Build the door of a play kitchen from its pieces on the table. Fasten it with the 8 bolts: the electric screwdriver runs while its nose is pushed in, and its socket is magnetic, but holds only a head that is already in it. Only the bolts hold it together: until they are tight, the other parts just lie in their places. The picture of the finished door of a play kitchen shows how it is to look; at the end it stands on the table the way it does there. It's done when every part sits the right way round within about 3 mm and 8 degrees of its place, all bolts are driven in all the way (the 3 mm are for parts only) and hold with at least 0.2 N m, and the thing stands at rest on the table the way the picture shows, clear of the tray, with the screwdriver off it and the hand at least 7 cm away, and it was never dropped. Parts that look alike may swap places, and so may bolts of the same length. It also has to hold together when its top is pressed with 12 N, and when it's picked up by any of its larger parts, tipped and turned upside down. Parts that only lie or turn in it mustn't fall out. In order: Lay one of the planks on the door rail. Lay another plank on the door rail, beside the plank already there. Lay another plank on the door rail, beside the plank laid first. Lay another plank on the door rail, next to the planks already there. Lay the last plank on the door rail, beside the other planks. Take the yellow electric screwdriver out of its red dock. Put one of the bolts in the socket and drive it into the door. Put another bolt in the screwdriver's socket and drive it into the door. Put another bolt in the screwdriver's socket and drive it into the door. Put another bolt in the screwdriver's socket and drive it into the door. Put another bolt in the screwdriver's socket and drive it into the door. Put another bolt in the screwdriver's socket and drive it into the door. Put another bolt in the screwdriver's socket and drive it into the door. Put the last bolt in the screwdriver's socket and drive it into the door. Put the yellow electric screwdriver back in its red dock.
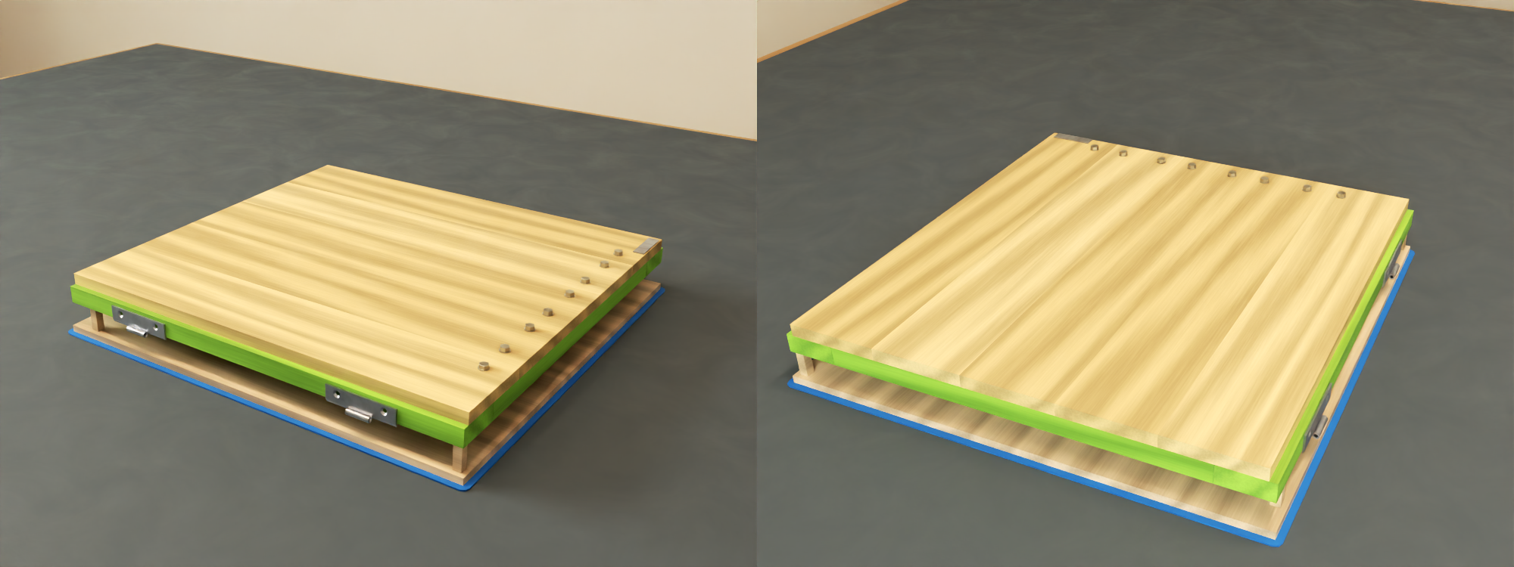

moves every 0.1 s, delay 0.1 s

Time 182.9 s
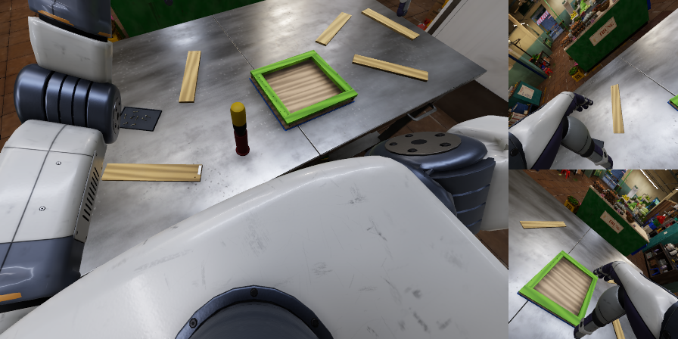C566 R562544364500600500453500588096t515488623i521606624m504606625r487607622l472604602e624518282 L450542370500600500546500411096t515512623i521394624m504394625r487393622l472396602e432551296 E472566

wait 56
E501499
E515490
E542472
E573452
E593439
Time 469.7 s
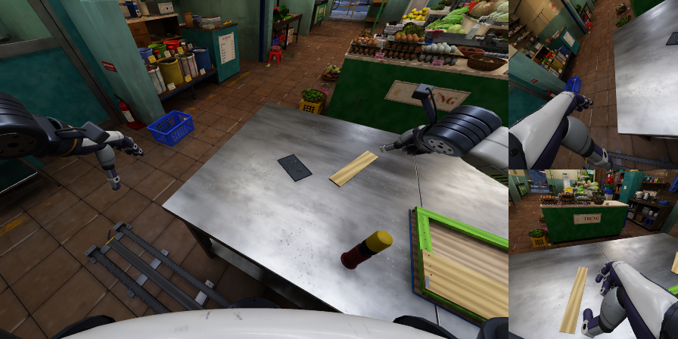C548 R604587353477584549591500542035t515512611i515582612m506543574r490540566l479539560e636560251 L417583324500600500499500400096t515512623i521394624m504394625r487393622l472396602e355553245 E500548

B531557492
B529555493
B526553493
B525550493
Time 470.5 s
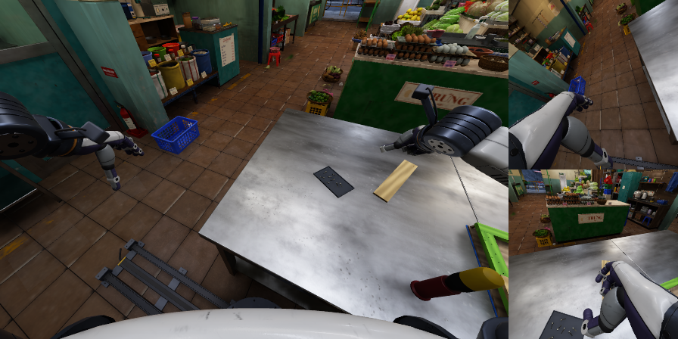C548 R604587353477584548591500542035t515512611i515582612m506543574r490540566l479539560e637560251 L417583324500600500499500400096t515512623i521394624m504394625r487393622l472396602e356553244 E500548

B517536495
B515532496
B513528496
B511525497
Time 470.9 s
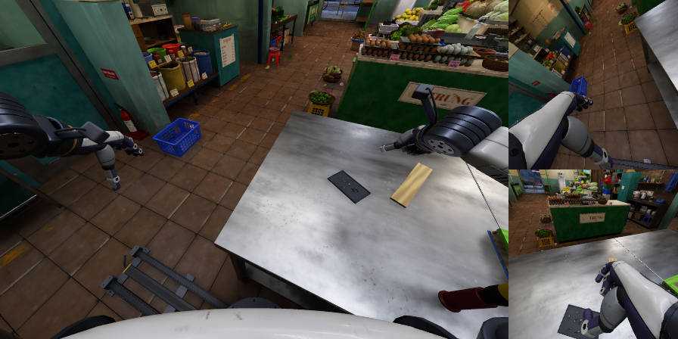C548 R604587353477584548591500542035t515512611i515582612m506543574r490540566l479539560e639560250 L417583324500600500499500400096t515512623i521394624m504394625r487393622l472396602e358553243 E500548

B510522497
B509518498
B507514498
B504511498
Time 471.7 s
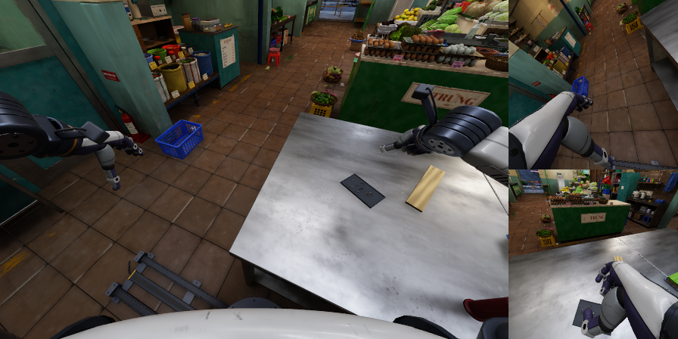C548 R604587353477584548591500542035t515512611i515582612m506543574r490540566l479539560e639560250 L417583324500600500499500400096t515512623i521394624m504394625r487393622l472396602e358553243 E500548

hold
hold
hold
hold
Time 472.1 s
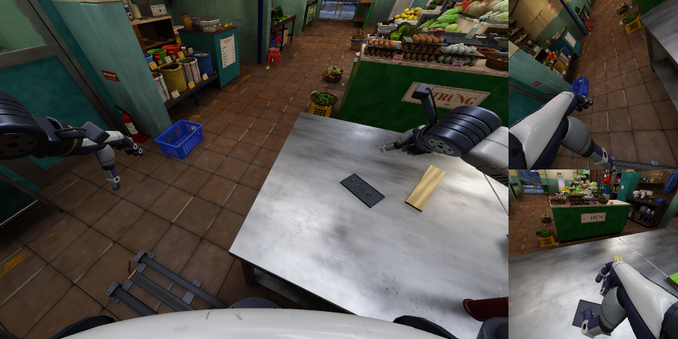C548 R604587353477584549591500542035t515512611i515582612m506543574r490540566l479539560e639560250 L417583324500600500499500400096t515512623i521394624m504394625r487393622l472396602e358553243 E500548

hold
hold
hold
hold
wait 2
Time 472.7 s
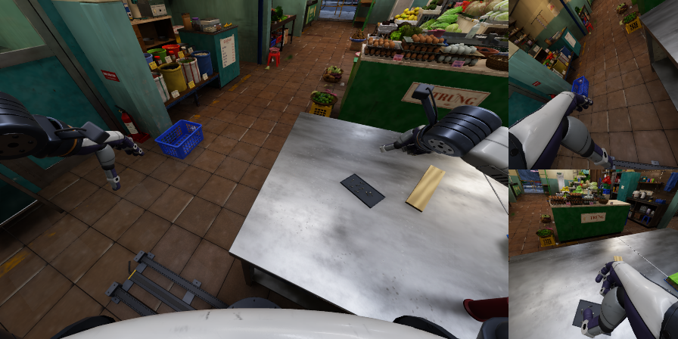C548 R604587353477584548591500542035t515512611i515582612m506543574r490540566l479539560e638560250 L417583324500600500499500400096t515512623i521394624m504394625r487393622l472396602e358553243 E500548

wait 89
R506507500499502500500
R514517500498504500500
R522529500498507499500
R528537500497508499500
R531540501497509499500
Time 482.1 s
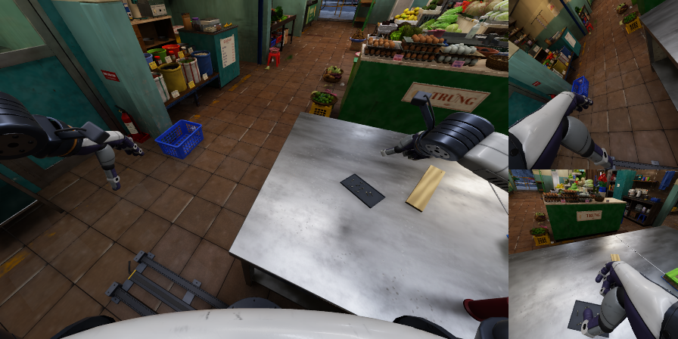C548 R611596353481586548593501536035t515512611i515582612m506543574r490540566l479539560e639561249 L417583324500600500499500400096t515512623i521394624m504394625r487393622l472396602e358553243 E500548

R532539502497509499500
R530538502497509499500
R530539501497510499500
R530540501497510499500
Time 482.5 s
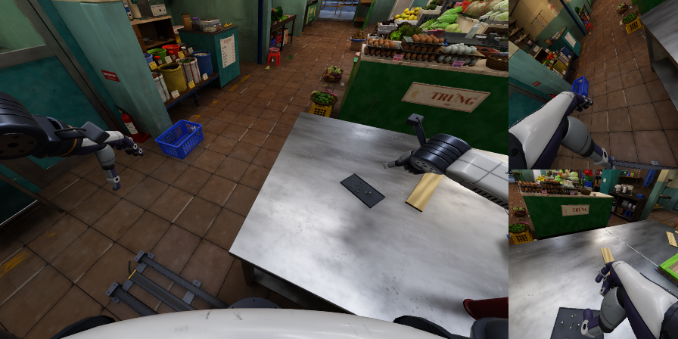C548 R624613353488588546597501523035t515512611i515582612m506543574r490540566l479539560e638564249 L417583324500600500499500400096t515512623i521394624m504394625r487393622l472396602e358553243 E500548

R531540502497509499500
R532537502496510499500
R534534501496511499500
R538525501496512500500
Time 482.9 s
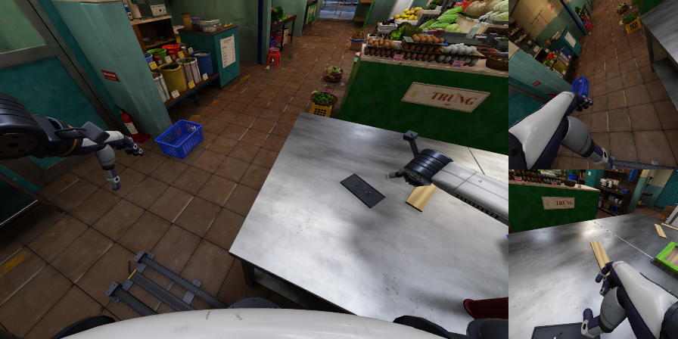C548 R638629354495591542600501509035t515512611i515582612m506543574r490540566l479539560e637570253 L416583324500600500499500400096t515512623i521394624m504394625r487393622l472396602e358553243 E500548

R543517501495514500500
R546508501495515500500e494506516
R547503501495515500500
R548500501495515500500
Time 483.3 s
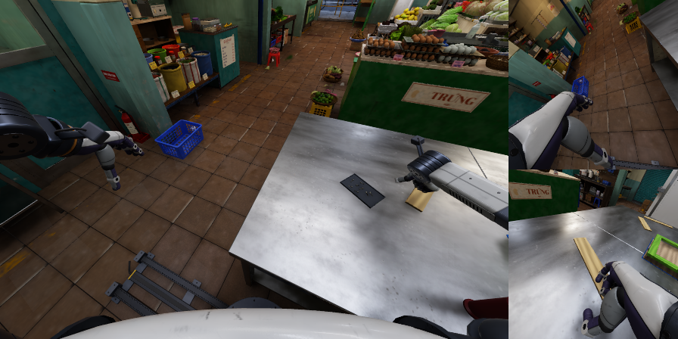C548 R657636354503593536599501489035t515512611i515582612m506543574r490540566l479539560e634574259 L416583324500600500499500400096t515512623i521394624m504394625r487393622l472396602e358553243 E500548

R548500501494514501500
R542499502495512500500
R533499502497510500500
R520499501498507500500
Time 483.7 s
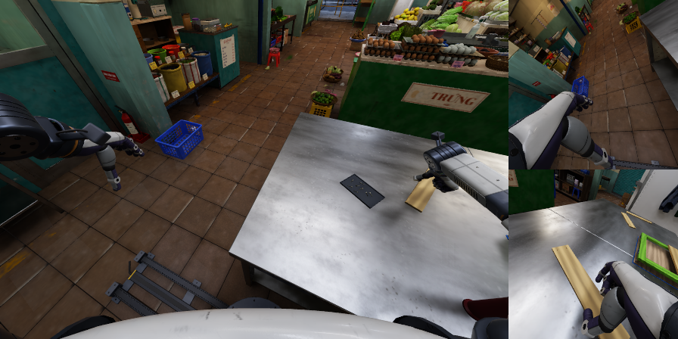C548 R674636354507596529596501472035t515512611i515582612m506543574r490540566l479539560e631576266 L416583324500600500499500400096t515512623i521394624m504394625r487393622l472396602e358553243 E500548

hold
hold
hold
hold
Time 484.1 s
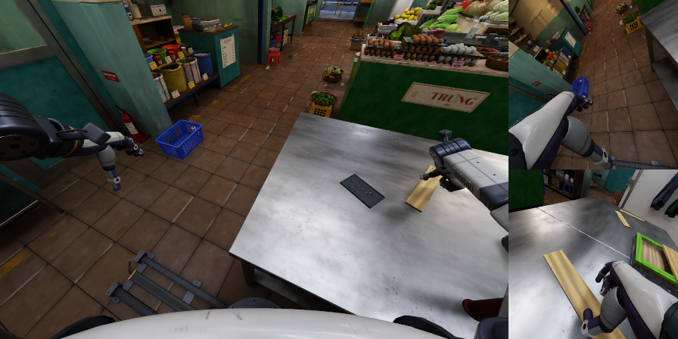C548 R679636354508596526594501466035t515512611i515582612m506543574r490540566l479539560e629577270 L417583324500600500499500400096t515512623i521394624m504394625r487393622l472396602e358553243 E500548

hold
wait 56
R500500500502503499500
R500501500504507498500
R499502500505512497500
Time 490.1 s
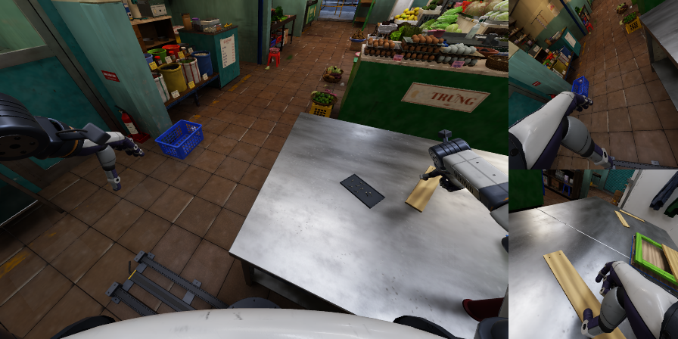C548 R679636354509596527594501465035t515512611i515582612m506543574r490540566l479539560e629577270 L417583324500600500499500400096t515512623i521394624m504394625r487393622l472396602e358553243 E500548

R499502500506514496500
R498502500507515496500
R498502500507516495500
R499501500507516495500
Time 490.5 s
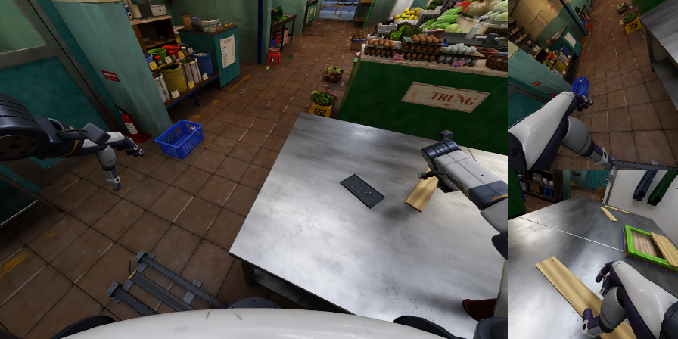C548 R679637355521592533584500446035t515512611i515582612m506543574r490540566l479539560e626580273 L416583324500600500499500400096t515512623i521394624m504394625r487393622l472396602e358553243 E500548

R499501501506516495500
R498503501506515495500e492504513
R498506501505514494500
R500511500504510496500
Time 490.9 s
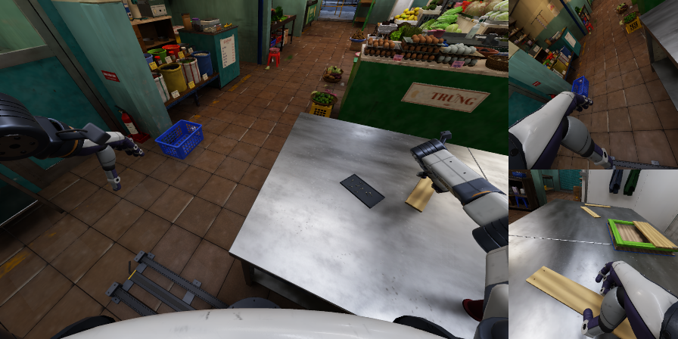C548 R679637355536586535570500428035t515512611i515582612m506543574r490540566l479539560e623582278 L417583324500600500499500400096t515512623i521394624m504394625r487393622l472396602e358553243 E500548

R499517500502506498500
R500514500
R499507501
hold
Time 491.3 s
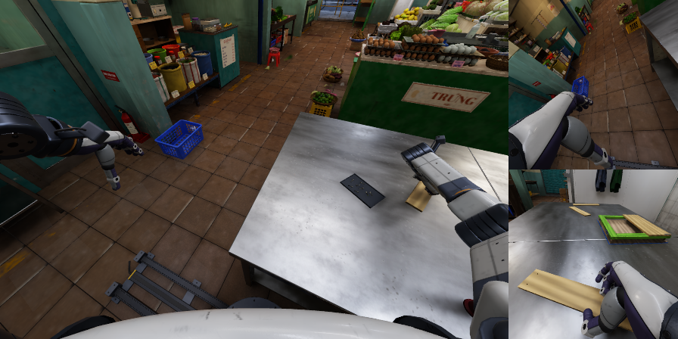C548 R679642355541584534564500423035t515512611i515582612m506543574r490540566l479539560e620584281 L416582324500600500499500400096t515512623i521394624m504394625r487393622l472396602e358553243 E500548

hold
hold
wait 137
R501502499
R501504499
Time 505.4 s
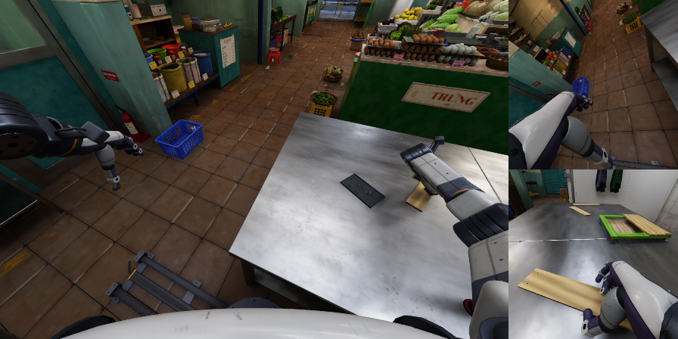C548 R679642355541584534564500423035t515512611i515582612m506543574r490540566l479539560e620584281 L417583324500600500499500400096t515512623i521394624m504394625r487393622l472396602e358553243 E500548

R500505499
R499505500
R500505500500499501500
R501505499
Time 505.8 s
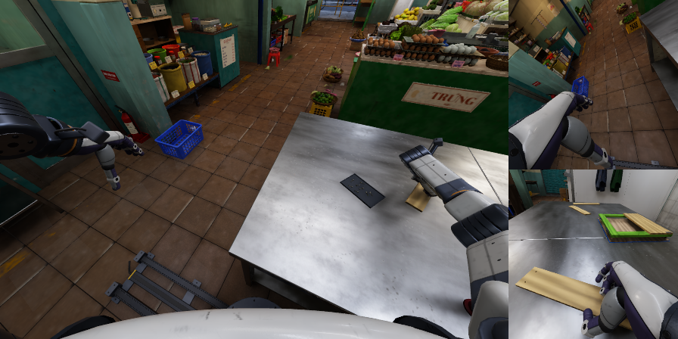C548 R679645355541585534564500423035t515512611i515582612m506543574r490540566l479539560e619585281 L417583324500600500499500400096t515512623i521394624m504394625r487393622l472396602e358553243 E500548

R501505499
R500506500
R500506500
R500506500
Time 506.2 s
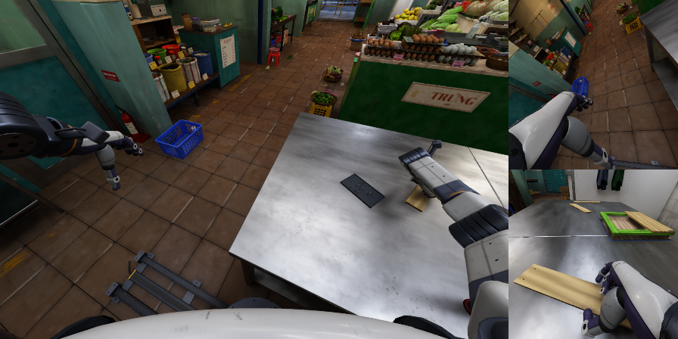C548 R679647355540585535565501424035t515512611i515582612m506543574r490540566l479539560e618586281 L416583324500600500499500400096t515512623i521394624m504394625r487393622l472396602e358553243 E500548

R500505500
R500505500
R500505500
R500506500
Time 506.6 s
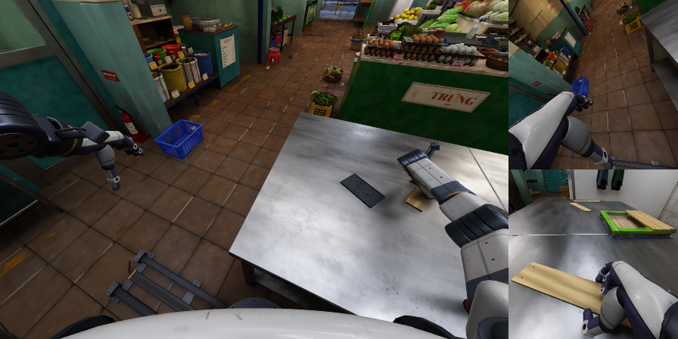C548 R680649355540585535565501424036t515512611i515582612m506543574r490540566l479539560e618587282 L417583324500600500499500400096t515512623i521394624m504394625r487393622l472396602e358553243 E500548

R500500500i500499500
hold
hold
hold
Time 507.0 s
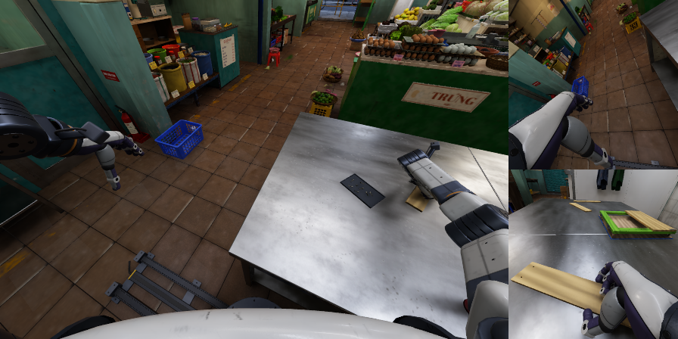C548 R679648355540585534565501424036t515512611i515581612m506543574r490540566l479539560e618587282 L416583324500600500499500400096t515512623i521394624m504394625r487393622l472396602e358553243 E500548

Rt500501499
hold
hold
Rt500501500
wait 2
Rt500505499i501494499m500500499r500500499l500500499
Rt500510499i501489498m500500497r500500497l500500497
Rt501514498i502486497
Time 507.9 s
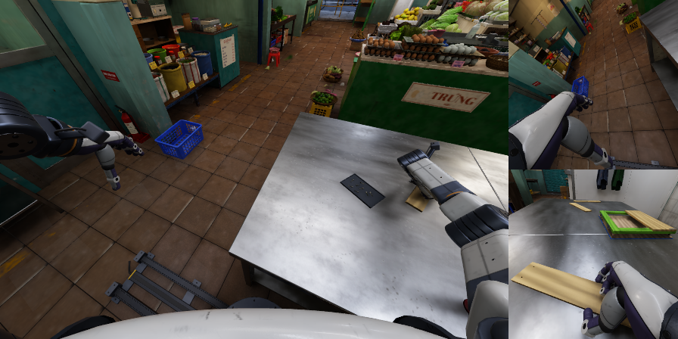C548 R679648355540585535565501424033t515514610i515579611m506544573r490540565l479539558e618587282 L417583324500600500499500400096t515512623i521394624m504394625r487393622l472396602e358553243 E500548

Rt500511499i501490498m500500497r500500497l501500497
Rt500508499i501493499m500500497r500500497l501501498
R500501500t500509498i501492498m500500497l500501498
Rm500500497r500500497l500500498
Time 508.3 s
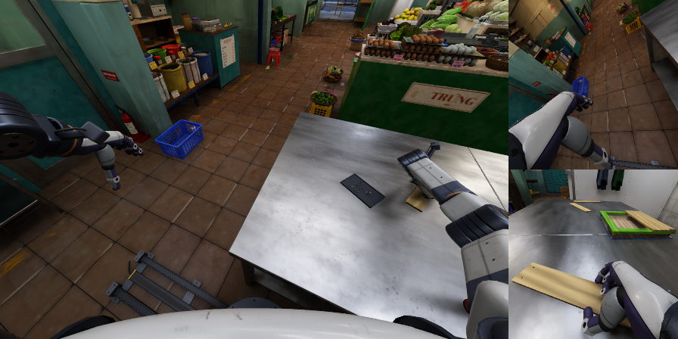C548 R679648355540585535565501424032t516515611i516578611m506544569r490540561l479540555e618587282 L417583324500600500499500400096t515512623i521394624m504394625r487393622l472396602e358553243 E500548

R500500500m500500497l500500498
Rt500510498i501491498m500500497r500501498l500501498
R500499500t500511498i501490498m500500497r500501498
Rt500512497i501489497m500501498l500501499
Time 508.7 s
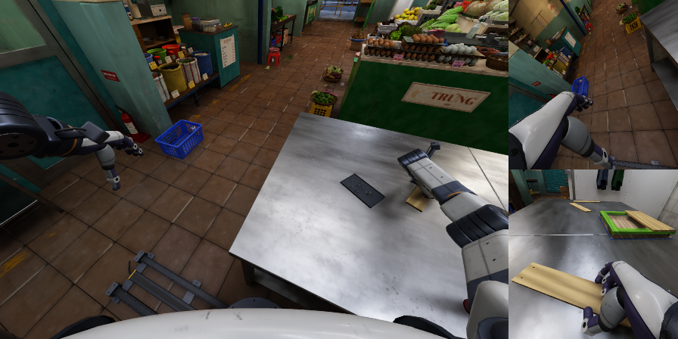C548 R679648355540585535565501424032t516515611i516579611m506544566r490540559l479541553e618586282 L416583324500600500499500400096t515512623i521394624m504394625r487393622l472396602e358553243 E500548

R500498500m500501498r500501498l500501499
Rl500501499
hold
Rt501512498m500500499r500501499l500500499
hold
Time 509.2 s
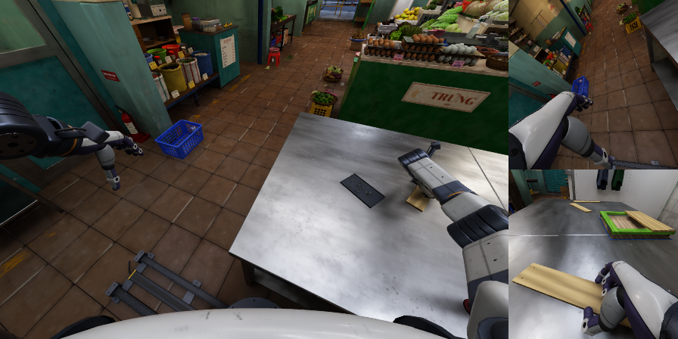C548 R679648355540585535565501424032t515515610i515579611m506545563r490542557l478542551e618586281 L416583324500600500499500400096t515512623i521394624m504394625r487393622l472396602e358553243 E500548

R500498500501500499500
R499497499503500497500r499501499
R499495499503500496500
R499492499504500495500
R499489500
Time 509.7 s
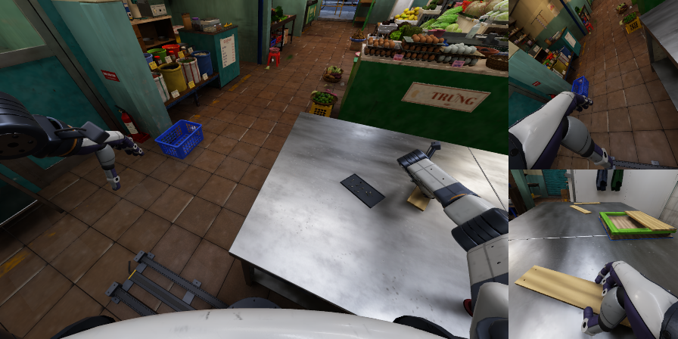C548 R679646355544582538565501424032t516515611i515579611m506545563r490543556l478542551e620586278 L416583324500600500499500400096t515512623i521394624m504394625r487393622l472396602e358553243 E500548

R500487500
R500489501
hold
hold
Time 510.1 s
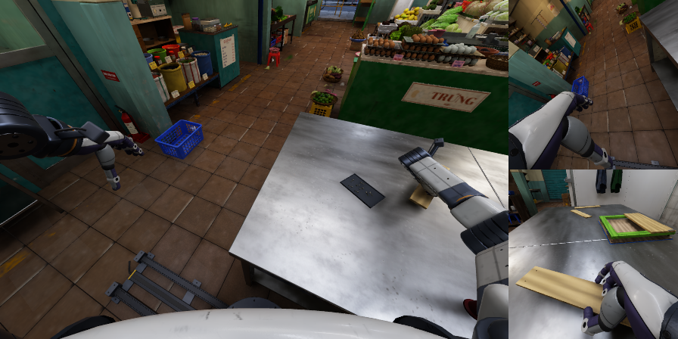C548 R679641355545580539565501424032t516515611i515579611m506545563r489543556l478542551e622585277 L416583324500600500499500400096t515512623i521394624m504394625r487393622l472396602e358553243 E500548

R500500500
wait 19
Rt500512497
hold
hold
hold
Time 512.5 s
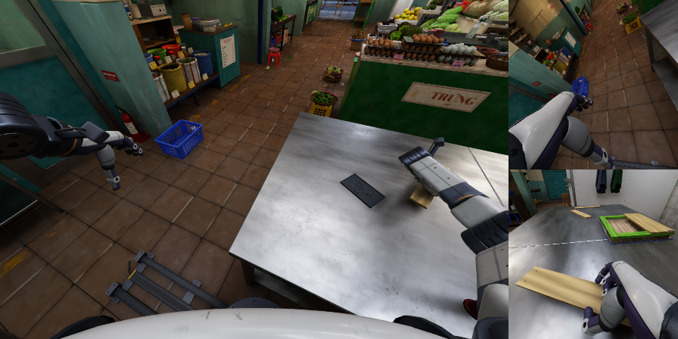C548 R679641355545580539565501424032t515515610i515579611m506545563r489543556l478542551e622585277 L416583324500600500499500400096t515512623i521394624m504394625r487393622l472396602e358553243 E500548

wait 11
Rt501512497
hold
hold
hold
hold
hold
hold
hold
R497492500500499499500
R492482499500496500500
R484479498501490500500
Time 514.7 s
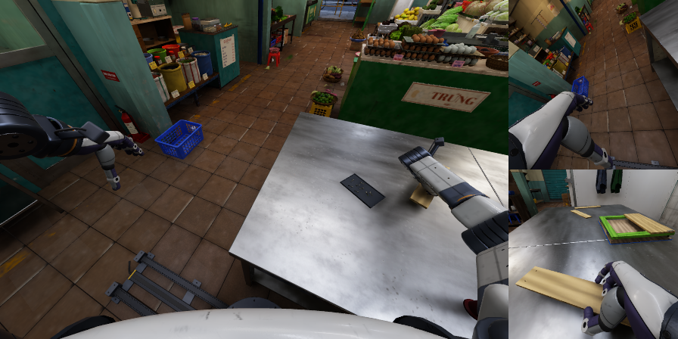C548 R678639355545580539566500425032t515515610i515579611m506545563r489543556l478542551e623584275 L416583324500600500499500400096t515512623i521394624m504394625r487393622l472396602e358553243 E500548

R475486497501484500500
R470493497500481501500
R468496498500480501500
R468497498500480501500e513485477
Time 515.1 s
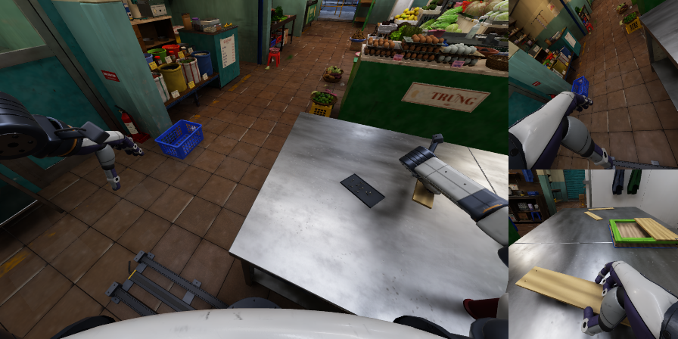C548 R667634354534580549581501441032t515515610i515579611m506545563r489543556l478542551e631580263 L416583324500600500499500400096t515512623i521394624m504394625r487393622l472396602e358553243 E500548

R468498498500481501500
R469497498500481501500
R468497498500480501500
R468496499500480501500
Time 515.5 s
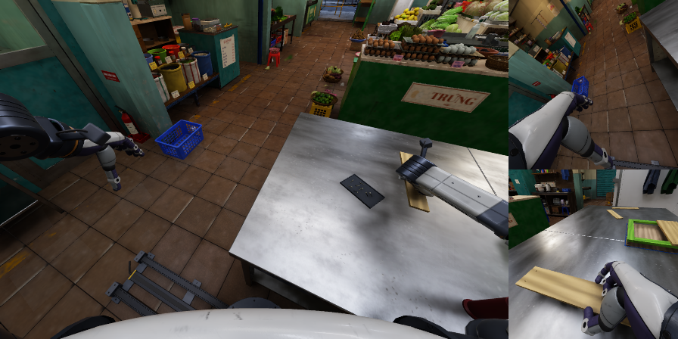C548 R653634354519580557594502466032t515515610i515579611m506545563r489543556l478542551e635575255 L416583324500600500499500400096t515512623i521394624m504394625r487393622l472396602e358553243 E500548

R468497499500480501500
R469497498501480501500
R469496498501480501500
R468496498500480501500
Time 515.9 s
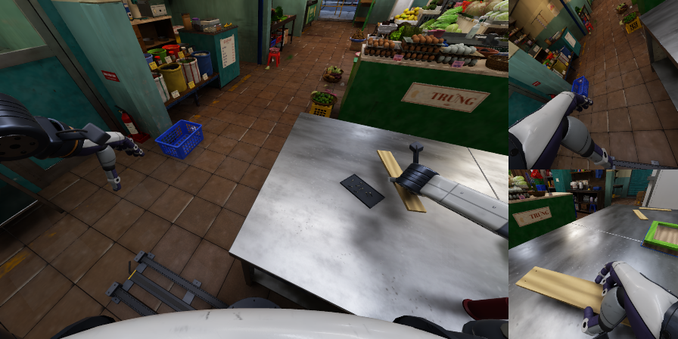C548 R639632353501580560600503494032t515515610i515579611m506545563r489543556l478542551e637569249 L416583324500600500499500400096t515512623i521394624m504394625r487393622l472396602e358553243 E500548

R468497498500481501500
R468497498500481501500
R468497497500480501500
R468497498500480501500
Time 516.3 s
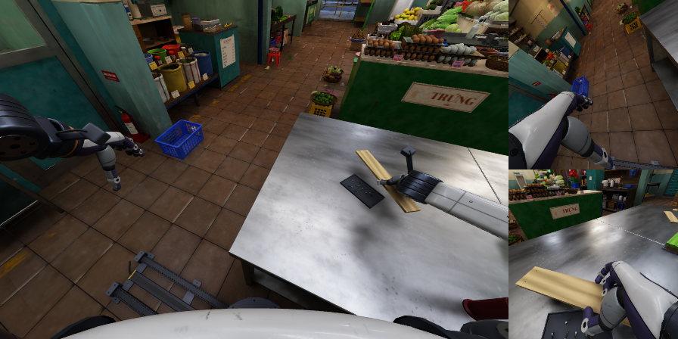C548 R624631352484580557597504522032t515515610i515579611m506545563r489543556l478542551e639565246 L416583324500600500499500400096t515512623i521394624m504394625r487393622l472396602e358553243 E500548

R469496499500480501500
R468496500500480501500
R469496500500481501500
R469497500500481501500
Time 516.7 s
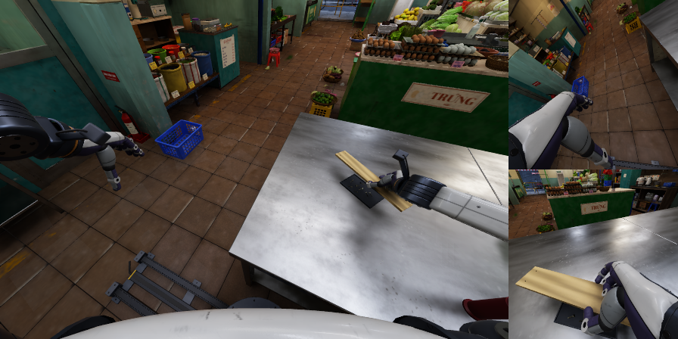C548 R610630351467580550587505549032t515515610i515579611m506545563r489543556l478542551e639563244 L416583324500600500499500400096t515512623i521394624m504394625r487393622l472396602e358553243 E500548

R468496500500481500500
R467496500499480500500
R468496501499480501500
R468496501500480501500
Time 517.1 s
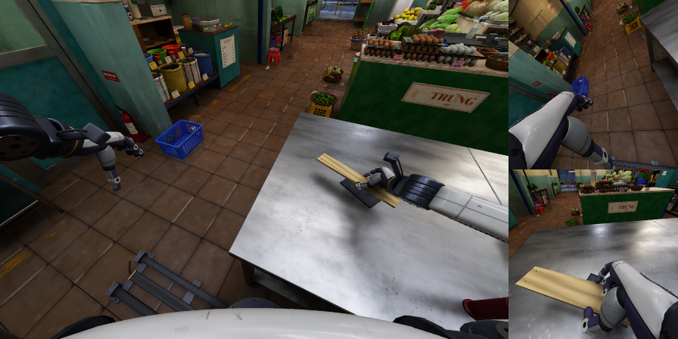C548 R596628351454580538570506571032t515515610i515579611m506545563r489543556l478542551e639564245 L416583324500600500499500400096t515512623i521394624m504394625r487393622l472396602e358553243 E500548

R467496501500480501500
R467496501499480501500
R468496500499481501500
R468497500500481500500
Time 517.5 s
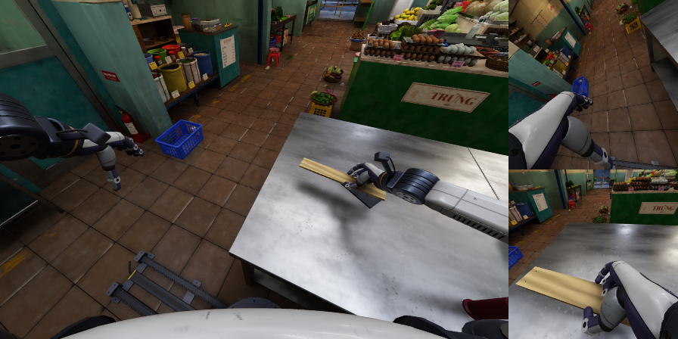C548 R582627350444580523546507588032t515515610i515579611m506545563r489543556l478542551e638567248 L416583324500600500499500400096t515512623i521394624m504394625r487393622l472396602e358553243 E500548

R467498499500480500500
R466497500500480501500e496507517
R466497501499480501500
R470497502499483500500
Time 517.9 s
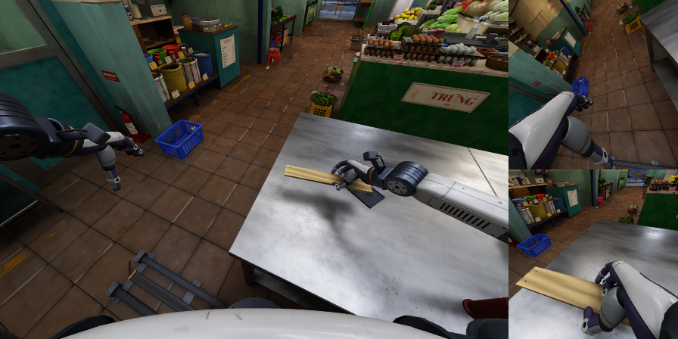C548 R568625350440580506520508598032t515515610i515579611m506545563r489543556l478542551e636569255 L416582324500600500499500400096t515512623i521394624m504394625r487393622l472396602e358554243 E500548

R475497501500486500500
R484498499500490500500
hold
hold
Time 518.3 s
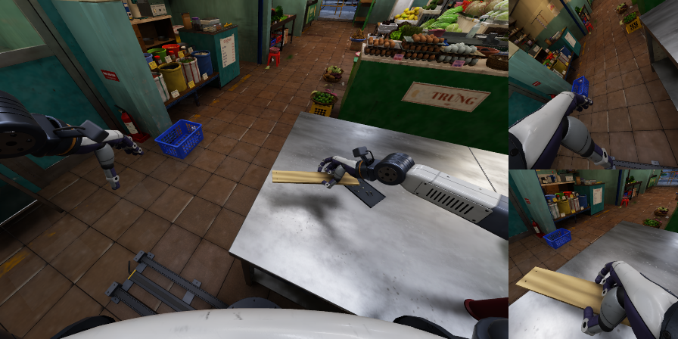C548 R559623349440580494502508600032t515515610i515579611m506545563r489543556l478542551e634572260 L417582324500600500499500400096t515512623i521394624m504394625r487393622l472396602e358553243 E500548

hold
R500500500
hold
R500500500500500501500
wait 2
